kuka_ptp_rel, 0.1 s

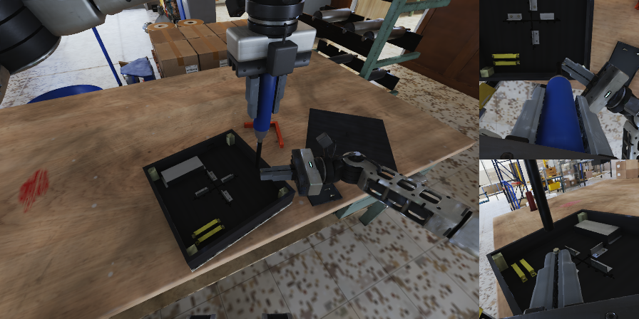R joints 32 44 -53 87 -38 56 -99, 421 -68 879, 0 99 -11, 100 0 -1, 2. L joints 103 4 -83 80 -78 100 -83, 420 -47 1071, 0 0 -100, 34 -94 0, 31. Torso joints 402. Base. Head -1 48. Camera 119 -1 1273, 67 -1 -75, -1 -100 0

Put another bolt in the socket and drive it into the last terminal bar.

R: GRIP(0.0)
L: GRIP(0.5)
